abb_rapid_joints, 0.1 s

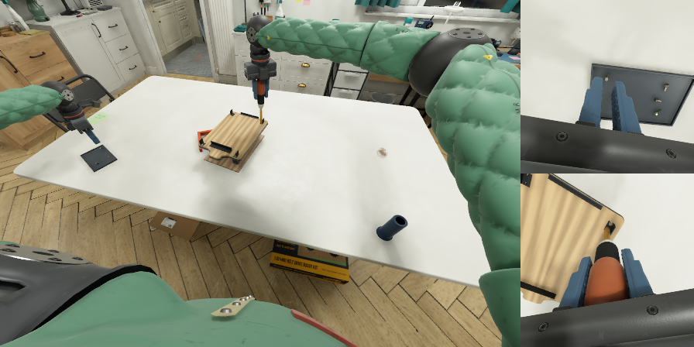R joints 97 4 -96 70 -81 88 34, 853 202 220, -2 -3 -100, 53 -85 1, 34. L joints 14 89 -26 82 90 -78 -39, 596 893 53, -1 1 -100, -52 -85 0, 13. Torso joints 601. Camera 138 28 596, 63 15 -76, 24 -97 0
T_ROB_R: MoveAbsJ [97.3,3.7,-96.2,70.2,-81.4,88.4,33.6], vmax, fine, tool0;
T_ROB_R: g_MoveTo 34.0;
T_ROB_L: MoveAbsJ [13.9,88.9,-25.7,81.7,90.4,-77.8,-39.1], vmax, fine, tool0;
T_ROB_L: g_MoveTo 12.7;
Set_torso [601.3];

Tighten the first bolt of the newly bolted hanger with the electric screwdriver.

T_ROB_R: MoveAbsJ [97.5,3.9,-96.3,70.6,-81.6,88.1,35.3], vmax, fine, tool0;
T_ROB_R: g_MoveTo 0.0;
T_ROB_L: MoveAbsJ [13.8,89.0,-25.8,81.7,90.5,-77.7,-39.1], vmax, fine, tool0;
